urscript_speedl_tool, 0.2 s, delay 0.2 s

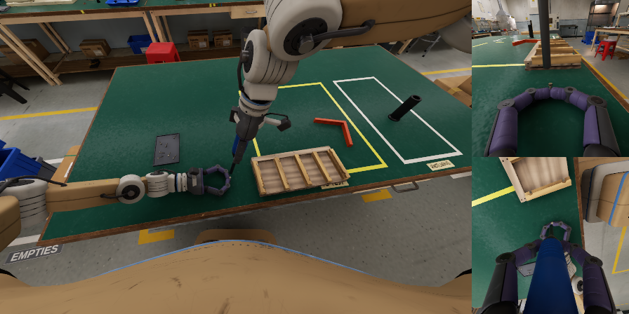R 7 350 244, -18 98 -3, -16 -6 -98, 24, tips 0 -20 146, 0 21 147. L -17 507 235, 97 19 17, 17 0 -99, 0, tips 0 7 129, 0 -6 130. Base. Head 0 57. Camera 515, 0 84 54, 100 0 0

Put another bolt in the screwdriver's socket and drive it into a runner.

speedl(in_tool([0.004, 0.001, 0.007, 0.00, 0.00, 0.00]), a=5) # right
rq_move(236) # right
set_thumb([0.000, 0.000, 0.000]) # right
set_index([0.000, 0.000, 0.000]) # right
speedl(in_tool([0.000, 0.000, 0.000, 0.00, 0.00, 0.00]), a=5) # left
rq_move(255) # left
set_thumb([0.000, 0.000, 0.000]) # left
set_index([0.000, 0.000, 0.000]) # left
set_base([0.000, 0.000, 0.00])
set_head([0.00, 0.00])
